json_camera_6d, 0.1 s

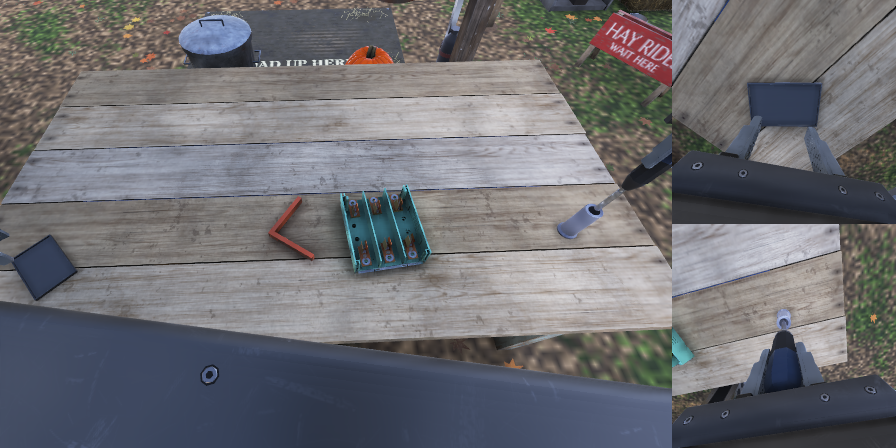R 597 -117 556, 0 50 87, 100 -3 1, 33. L -709 48 646, 0 50 87, 58 71 -41, 60. Base. Head 7 60. Camera 693, 0 -50 -87
{"right": {"position": [0.597, -0.117, 0.556], "rotation": [-0.034, -0.866, 0.499, 0.999, -0.032, 0.013], "gripper": 0.033}, "left": {"position": [-0.709, 0.048, 0.646], "rotation": [0.818, -0.500, 0.284, 0.575, 0.708, -0.409], "gripper": 0.060}, "base": [0.000, 0.000, 0.000], "head": [0.122, 1.049]}

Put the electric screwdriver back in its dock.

{"right": {"position": [0.595, -0.102, 0.583], "rotation": [-0.032, -0.865, 0.500, 0.999, -0.030, 0.012], "gripper": 0.000}, "left": {"position": [-0.709, 0.049, 0.646], "rotation": [0.818, -0.500, 0.284, 0.575, 0.708, -0.409], "gripper": 0.060}, "base": [0.000, 0.000, 0.000], "head": [0.122, 1.049]}
